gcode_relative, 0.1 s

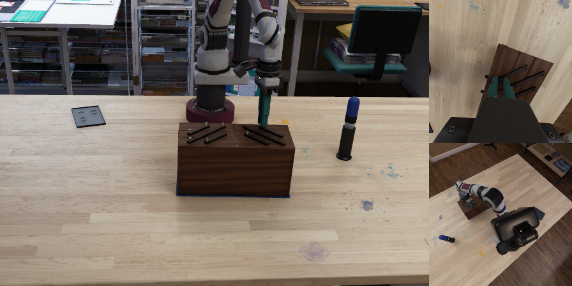R 390 108 178, 0 0 -100, 98 18 0, 12. Camera 1669 -161 808, -87 9 -48, 8 100 4

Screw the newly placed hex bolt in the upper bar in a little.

G91 G1 X0.0 Y0.0 Z0.0 A-0.1 B0.1 C0.2 S0.0
